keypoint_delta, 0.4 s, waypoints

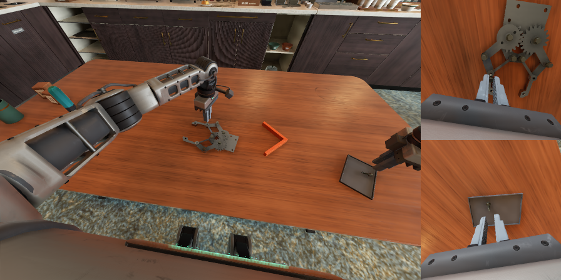R 559 416 222, 0 100 0, -53 0 -85, 17. L -14 424 456, 0 100 0, -46 0 -89, 10. Base. Head 8 52. Camera 1248, 0 79 61, 100 0 0

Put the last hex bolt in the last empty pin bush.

R507533500502501499499501501 L500500500505500509495500491 B500500500 E500500
